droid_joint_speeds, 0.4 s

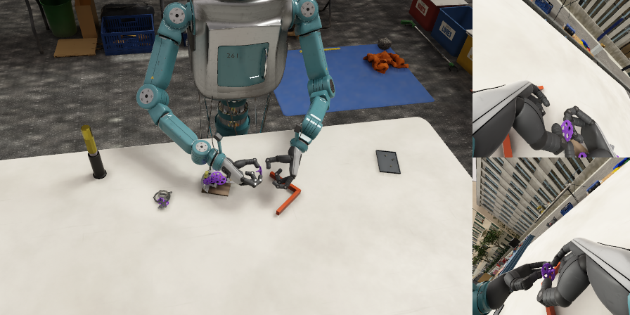R joints 48 28 -58 73 140 -17 -1, 596 -22 856, 0 100 -8, 98 -1 -17, 17, tips 17 24 107, 17 67 108, 6 44 68. L joints 43 14 -36 80 48 -48 84, 614 -3 850, 6 -95 -31, -82 -23 53, 26, tips 17 -18 107, 16 -76 108, 7 -43 74. Torso joints 262. Base. Camera 1462 -324 1876, -67 16 -72, 20 98 4

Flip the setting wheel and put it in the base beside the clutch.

[-0.04, -0.11, 0.10, -0.09, -0.16, -0.05, 0.11, 0.84, 0.000, 0.000, 0.000, 0.000, 0.000, 0.000, 0.000, 0.000, 0.000, 0.09, 0.01, 0.16, -0.28, 0.71, -0.33, -0.12, 0.73, 0.000, 0.000, 0.000, 0.000, 0.000, 0.000, 0.000, 0.000, 0.000, 0.002, 0.000, 0.000, 0.000]
